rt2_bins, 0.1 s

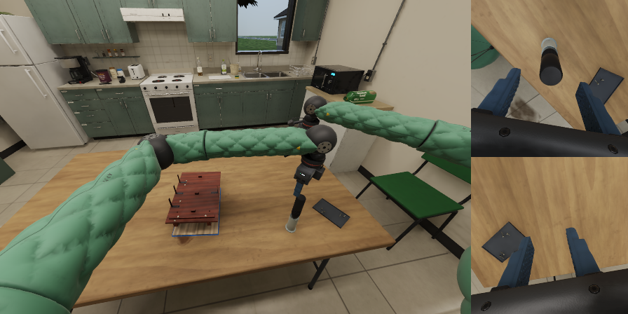R 760 -456 1041, 0 0 -100, 100 1 0, 40. L 528 -332 1034, 3 1 -100, 62 -78 1, 68. Base. Camera 149 -23 1492, 79 -13 -60, -16 -99 0

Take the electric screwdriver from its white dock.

0 129 128 128 128 128 128 161 128 127 123 128 129 128 86 128 128 128
